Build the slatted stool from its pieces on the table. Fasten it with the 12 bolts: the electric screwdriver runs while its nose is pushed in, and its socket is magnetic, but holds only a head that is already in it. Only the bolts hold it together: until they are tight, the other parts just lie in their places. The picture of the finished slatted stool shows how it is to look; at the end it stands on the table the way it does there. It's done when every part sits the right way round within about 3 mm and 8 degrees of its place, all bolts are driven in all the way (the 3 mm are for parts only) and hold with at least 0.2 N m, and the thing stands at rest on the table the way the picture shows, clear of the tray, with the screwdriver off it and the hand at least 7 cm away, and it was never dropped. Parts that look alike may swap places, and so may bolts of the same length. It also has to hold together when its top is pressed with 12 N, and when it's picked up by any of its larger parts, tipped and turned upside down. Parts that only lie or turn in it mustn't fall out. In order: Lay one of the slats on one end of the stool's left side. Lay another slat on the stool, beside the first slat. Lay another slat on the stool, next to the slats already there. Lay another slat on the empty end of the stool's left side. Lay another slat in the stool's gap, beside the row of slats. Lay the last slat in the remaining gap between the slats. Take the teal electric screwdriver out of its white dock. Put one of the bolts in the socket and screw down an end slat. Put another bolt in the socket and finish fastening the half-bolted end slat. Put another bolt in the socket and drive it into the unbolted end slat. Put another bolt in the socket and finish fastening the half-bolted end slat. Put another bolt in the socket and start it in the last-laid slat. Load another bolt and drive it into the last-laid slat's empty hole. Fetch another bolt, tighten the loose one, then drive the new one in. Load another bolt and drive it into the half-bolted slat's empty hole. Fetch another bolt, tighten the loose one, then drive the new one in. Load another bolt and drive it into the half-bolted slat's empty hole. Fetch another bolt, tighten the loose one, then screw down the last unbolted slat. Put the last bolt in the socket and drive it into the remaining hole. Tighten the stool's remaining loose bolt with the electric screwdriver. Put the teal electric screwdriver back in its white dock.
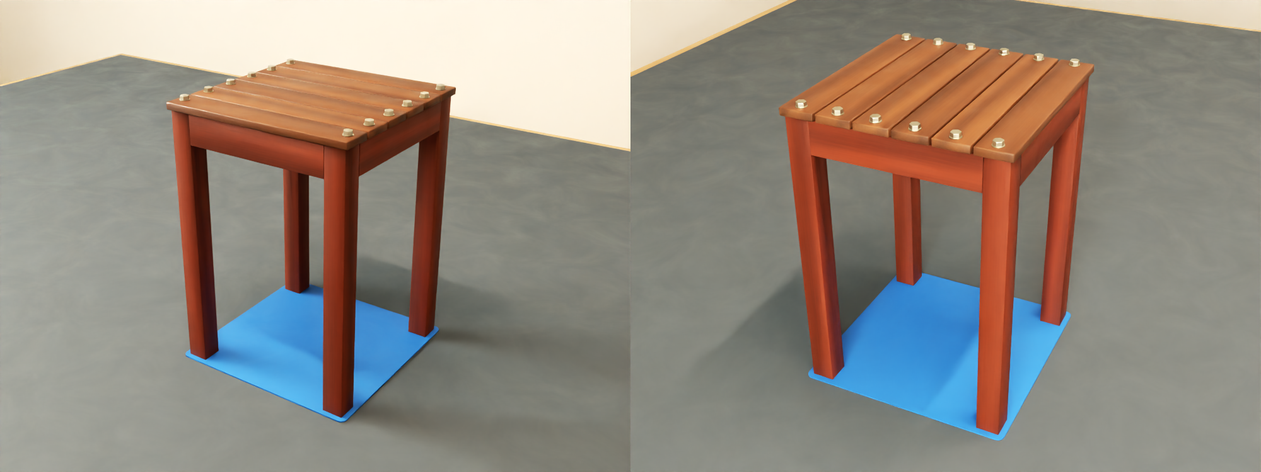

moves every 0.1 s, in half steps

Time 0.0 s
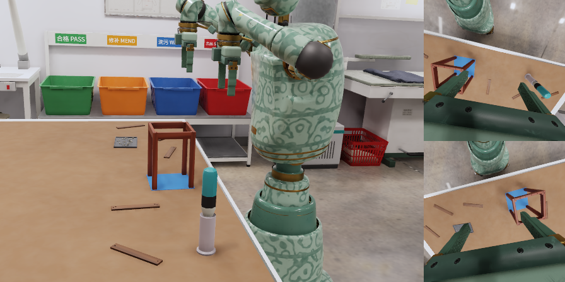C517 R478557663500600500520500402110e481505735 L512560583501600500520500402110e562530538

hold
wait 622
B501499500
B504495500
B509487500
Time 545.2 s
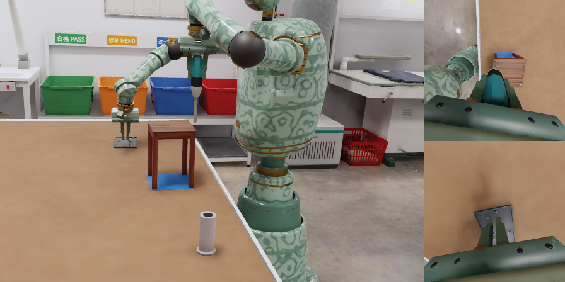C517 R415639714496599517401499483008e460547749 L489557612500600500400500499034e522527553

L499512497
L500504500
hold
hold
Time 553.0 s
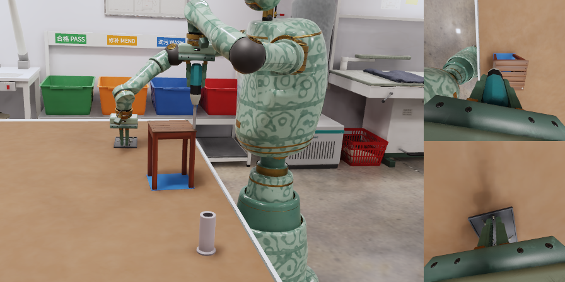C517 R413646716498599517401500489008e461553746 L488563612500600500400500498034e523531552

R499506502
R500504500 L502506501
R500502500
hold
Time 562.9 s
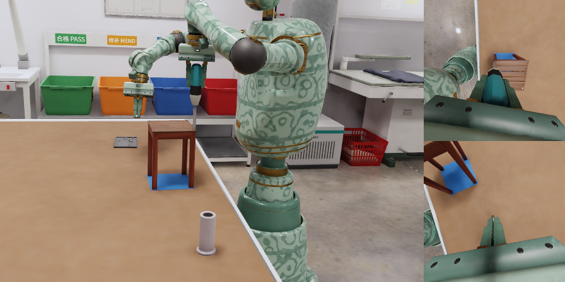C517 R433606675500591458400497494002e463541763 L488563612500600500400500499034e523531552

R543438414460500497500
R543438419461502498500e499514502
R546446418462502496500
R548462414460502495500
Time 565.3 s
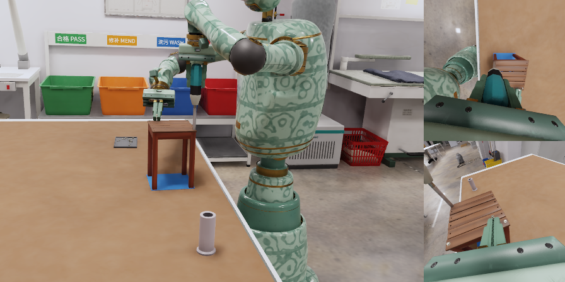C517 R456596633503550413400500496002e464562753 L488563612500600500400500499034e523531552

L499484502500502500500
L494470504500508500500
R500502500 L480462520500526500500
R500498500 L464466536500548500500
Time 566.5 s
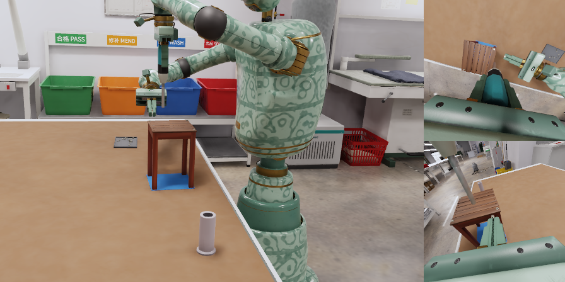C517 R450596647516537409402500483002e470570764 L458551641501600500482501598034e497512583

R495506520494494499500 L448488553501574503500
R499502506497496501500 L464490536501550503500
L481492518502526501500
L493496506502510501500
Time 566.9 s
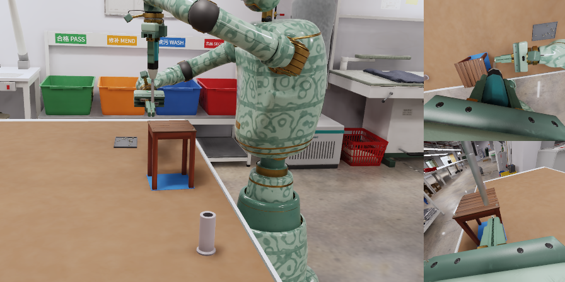C517 R449597650520534408402500479002e472572765 L450550650501600500521500598034e493509594

hold
hold
hold
hold
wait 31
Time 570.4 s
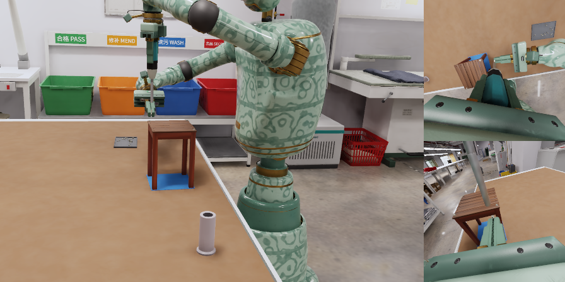C517 R449597650520534408402500479002e472572765 L449550650500600500522500598034e493509594

hold
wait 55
L502500501
L502510501
L502522501
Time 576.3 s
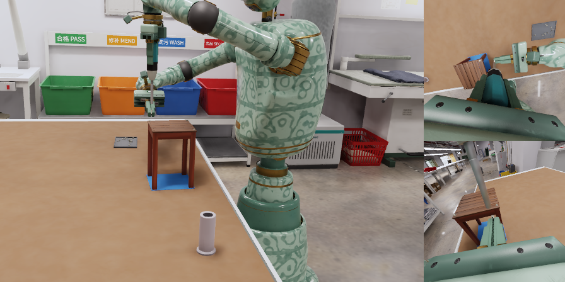C517 R449597650520534408402500479002e472572765 L449552650500600500522500597034e493510593

L502526501
L502524501
L502516501
R501498503 L503506499
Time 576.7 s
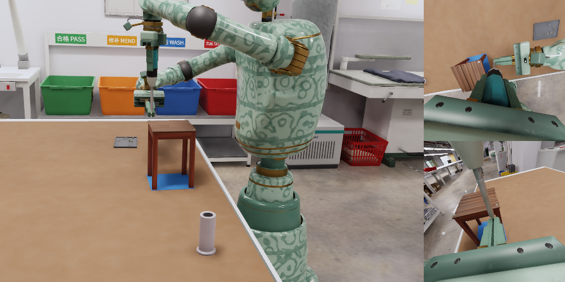C517 R449597650520534408402500479002e472572765 L449557650500600500522500598034e492513592

hold
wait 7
L502498501
L499498502
L497500501
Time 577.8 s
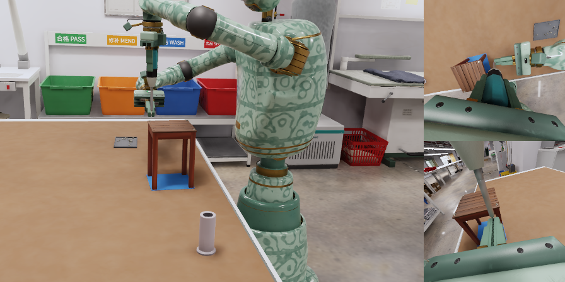C517 R449597650520535408402500479002e472572765 L449557650500600500522500598034e492513592

L500500500
L503500497
R503496499 L505498498
L504500500
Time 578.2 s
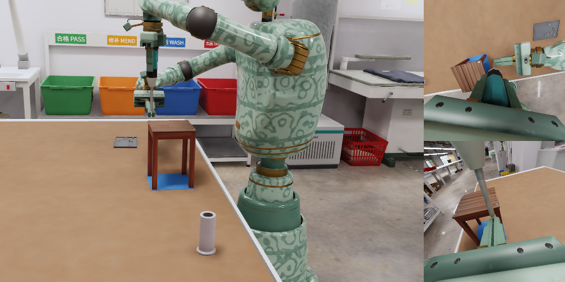C517 R449597650520535408402500479002e472572765 L449557650500600500522500598034e492513592

L505500504
hold
L503500503
L501500503
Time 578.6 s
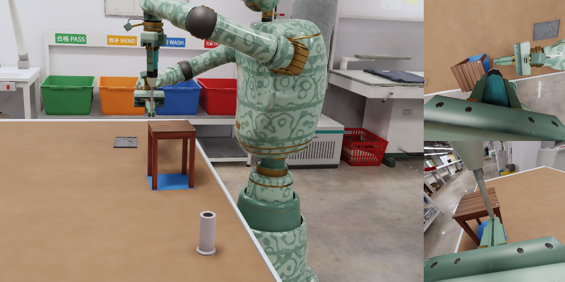C517 R449597650520535408402500479002e472572765 L449557650500600500522500598034e492513592

L499500502
hold
L501500498
L503500499500492500500
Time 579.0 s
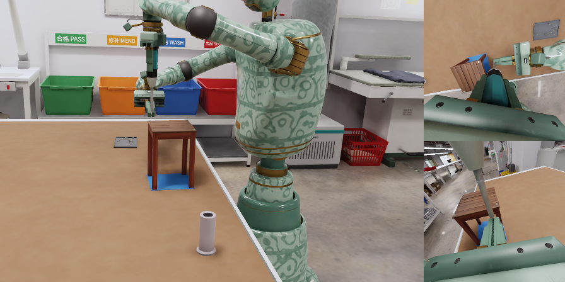C517 R449597650520535408402500479002e472572765 L449557650501600500522500598034e492513593

L503502499500468500500e496514498
Re499496502 L502502501500446500500
L500502500500438500500e495516498
L502496501499448502500
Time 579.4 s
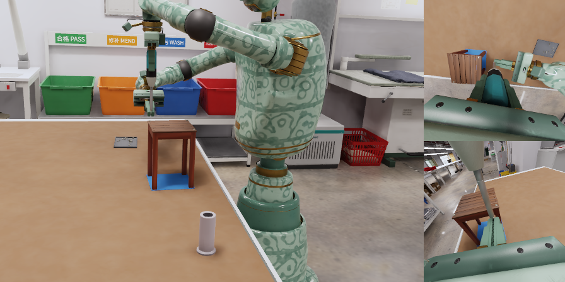C517 R449597650520535408402500479002e471572765 L449557650500600500485500599034e492515592

L504504500498470499500
L500500500
hold
hold
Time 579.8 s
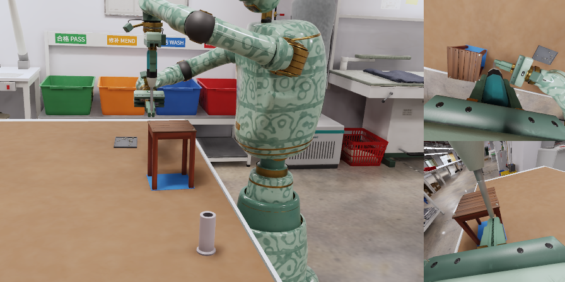C517 R449597650520535408402500479002e471572765 L449557650500600500477500597034e491516592

hold
hold
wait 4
L502500501500488500500
L502500501500466500500
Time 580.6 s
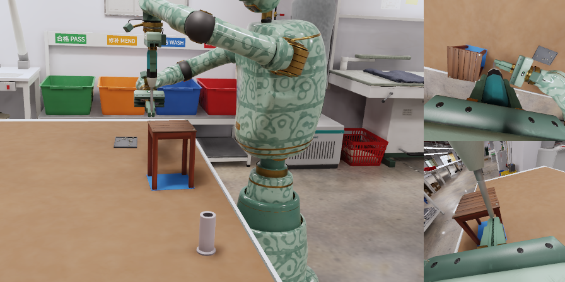C517 R449597650520535408402500479002e471572765 L449557650500600500474500597034e491516592

L502498501500446500500
L503500499500438500500
L503500499500448500500
hold
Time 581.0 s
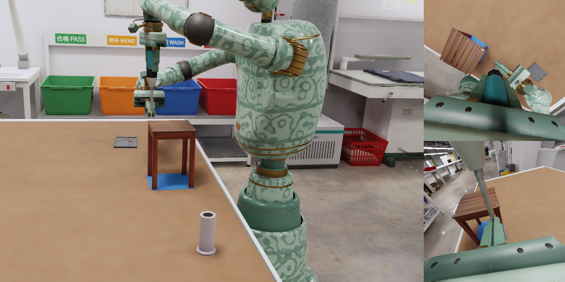C517 R449597650520535408402500479002e471572765 L449557650500600500440500580034e491518592

L502500501498492499500
hold
hold
hold
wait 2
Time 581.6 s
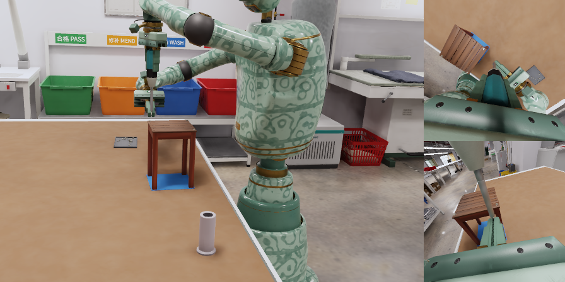C517 R449597650520535408402500479002e471572765 L449557650500600500437500578034e491518592

hold
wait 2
L502498501500482500500
L502498501500458500500
L502498501500442500500
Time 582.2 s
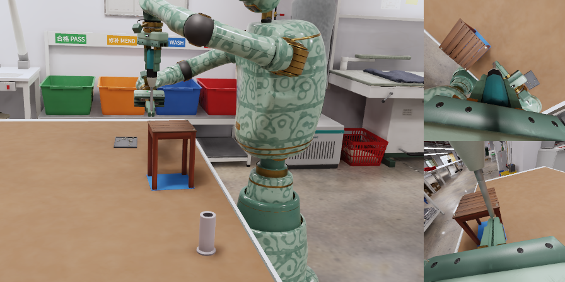C517 R449597650520535408402500479001e471572765 L449557650500600500423500564034e491518592

L503498499500440500500
L503498499500456500500
L502498501500480500500
hold
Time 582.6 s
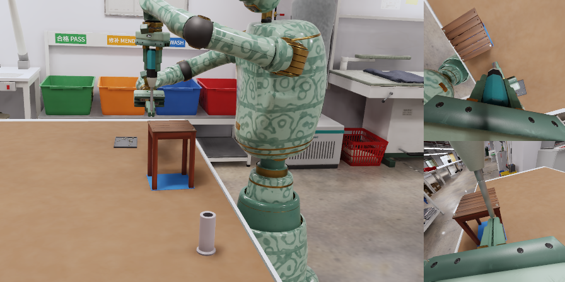C517 R449597650520535408402500479001e471572765 L449557650500600500409500542034e490520592

hold
hold
L503498499
hold
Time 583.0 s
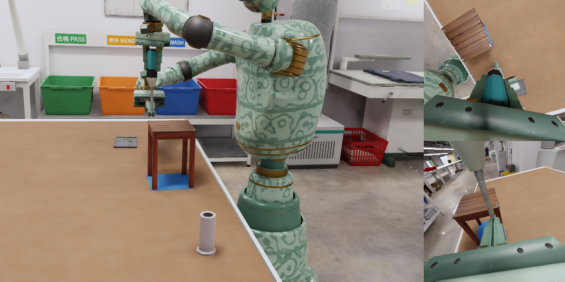C517 R449597650520535408402500479001e471572765 L449557650500600500409500542034e490520592

hold
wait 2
L502498501501496498500
L502498501501476498500
L502498501500454500500
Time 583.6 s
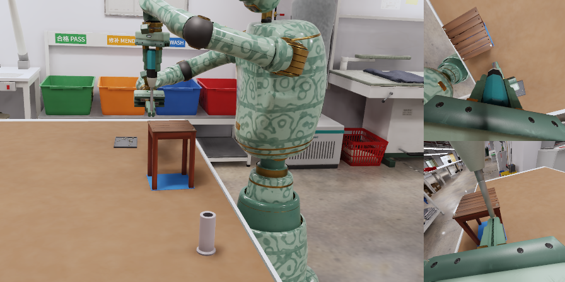C517 R449597650520535408402500479002e471572765 L449557650500600500407500536034e490520592

L504498502500442500500
L503498499500442500500e496518500
L502496501500460500500
L502496501
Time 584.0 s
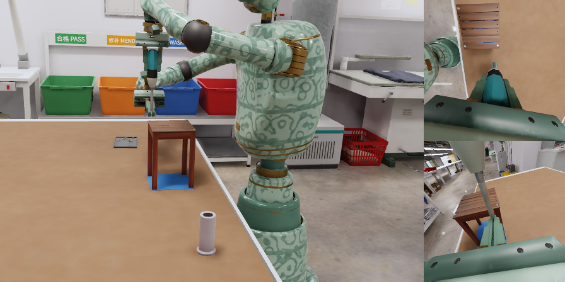C517 R449597650520534408402500479001e471573765 L449558650500600500400500499034e489523593

hold
hold
hold
hold
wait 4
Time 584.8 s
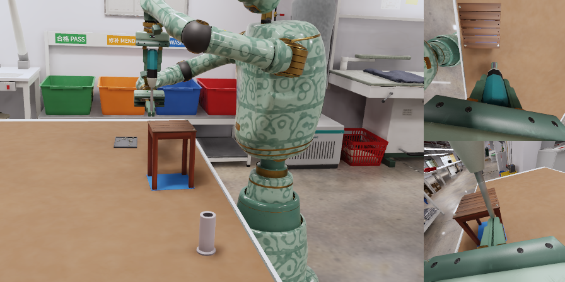C517 R449596650520534408402500479001e471573765 L449557650500600500400500498034e489523593

L502496501501492498500
L502496501501470498500
L502496501500448500500
L502496501500440500500
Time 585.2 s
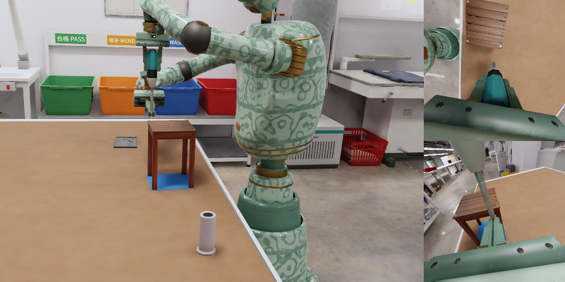C517 R449597650520534408402500479001e471573765 L449557650500600500402500478034e489524593

L502496501500446500500
L502498501501468498500
hold
L502496501
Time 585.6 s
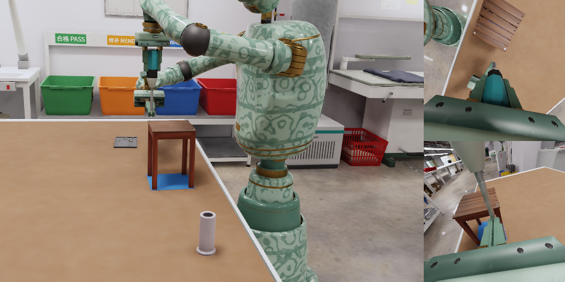C517 R449597650520534408402500479001e471573765 L449558650500600500411500454034e489525593

hold
hold
L502496501502500501500
hold
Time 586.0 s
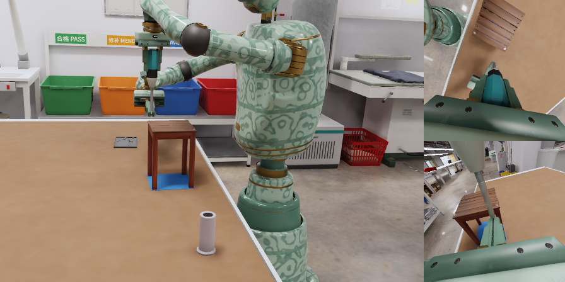C517 R449597650520534408402500479001e471573765 L449557650500600500411500455034e489525593

hold
hold
hold
hold
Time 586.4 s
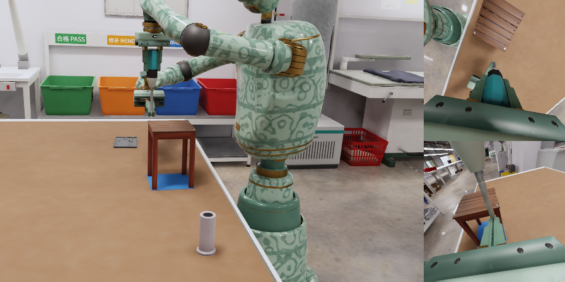C517 R449597650520534408402500479001e471573765 L449557650500600500411500455034e489525593

hold
hold
hold
hold
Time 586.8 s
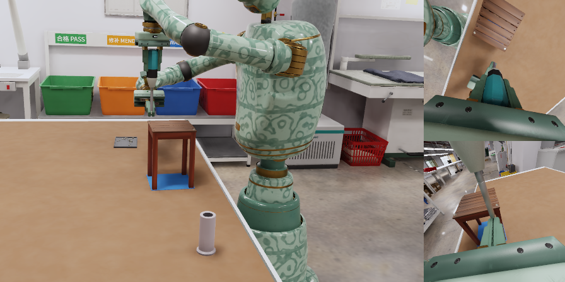C517 R449597650520534408402500479001e471573765 L449557650500600500411500455034e489525593

hold
hold
hold
hold
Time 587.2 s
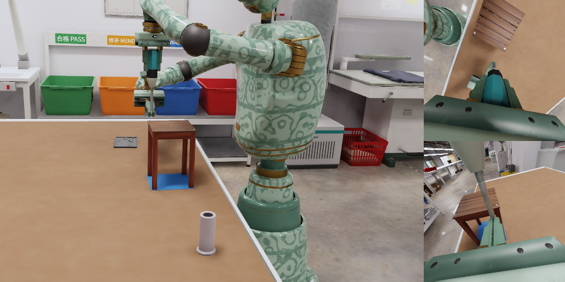C517 R449597650520534408402500479001e471573765 L449557650500600500411500455034e489525593

hold
hold
hold
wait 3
R501500498500500500515
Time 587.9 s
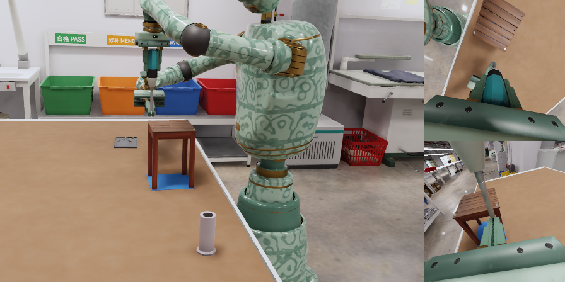C517 R449597650520534408402500479002e471573765 L449557650500600500411500455034e489525593

R501500498500500500507
hold
R502498501 L503498499
hold
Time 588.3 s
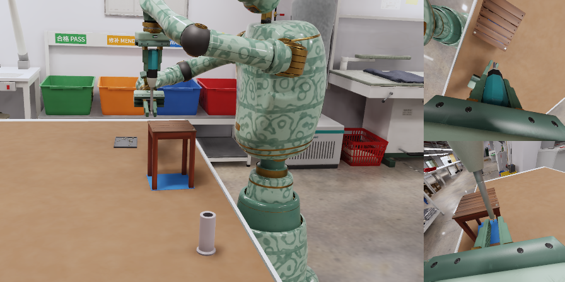C517 R449597650520534408402500479015e471573765 L449557650500600501411501455034e489526593

hold
hold
hold
R501500503500502500500 L502494501
R498500510501502498500 L503490499
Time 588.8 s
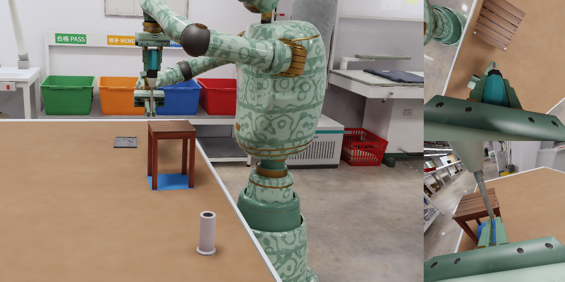C517 R449597650519534408402500480007e471573765 L449557650500600501411501455034e489526593

R495502522506506492500 L504488491
R488508536513516475500 L505488474
R483518547522526457500 L510488454
R480530555532538440500 L513492431
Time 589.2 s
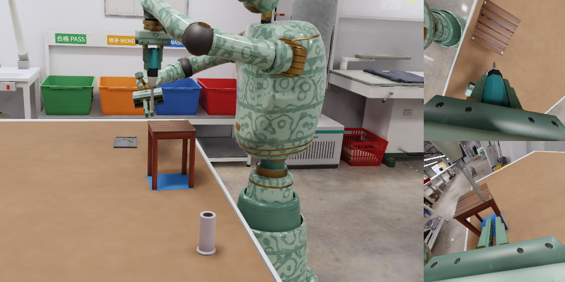C517 R446600658515541410403524495007e472569770 L451555643500600501411500455034e491525589

R476538559536546429500 L516496415
R474542563539550423500 L520496408
R473542565539554423500 L520494408
R473540565538560425500 L517494409
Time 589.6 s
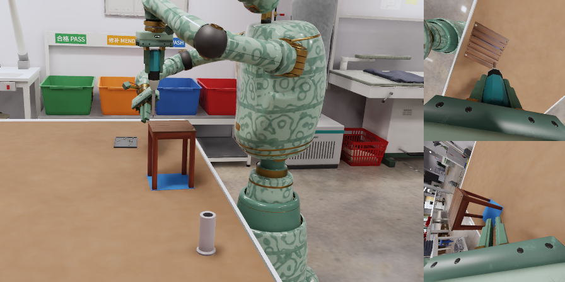C517 R440608671510558419436566539007e471561776 L454555624500600501411500455034e499525574

R473538565537566429500 L518496412
R476540564535570432500e497458512 L516496415
R475540565534574434500 L513494427
R475536565532576438500 L510494448
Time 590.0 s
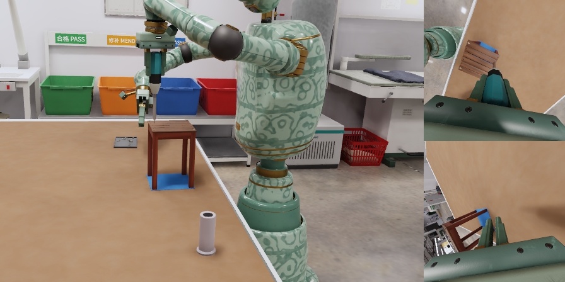C517 R435617685504573432501568573007e471553779 L457555607500600501411501454034e508524563

R475534565531578441500 L508496468
R474534563529582445500 L504496486
R474534563527586451500 L502496496
R473534565527590455500
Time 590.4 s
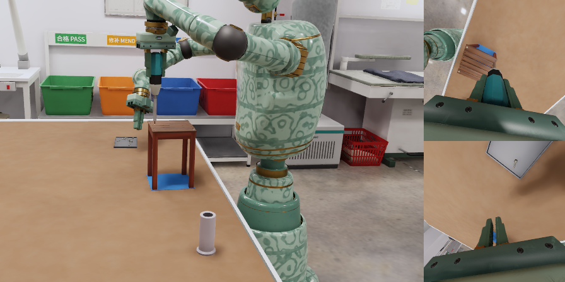C517 R429624698498585448566541563007e471549780 L457555604500600501411501455034e511524561

R472534566526592457500
R472536566523592460500
R472536566520594465500
R474536567519598471500e496490494
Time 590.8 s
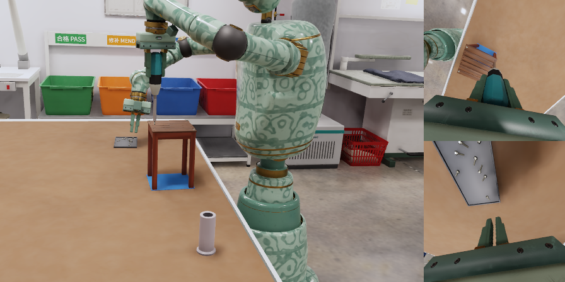C517 R423632712493593465599511509007e470547779 L457555604500600501411501455034e511524561

R474534567519598478500
R475532565519594482500
R479528556516582483500
R484518541512562488500
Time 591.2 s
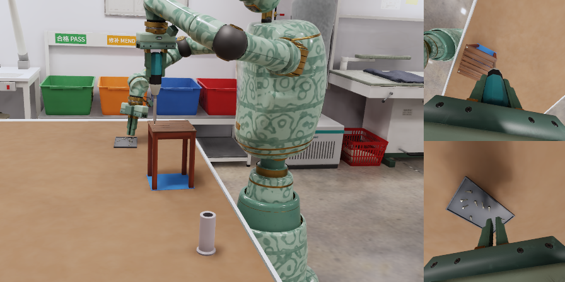C517 R418639725489598483586500449007e469547778 L457555604500600501411501455034e511524561

R491512525508540493500
R497504512
hold
R502498501
R502500501500500500500
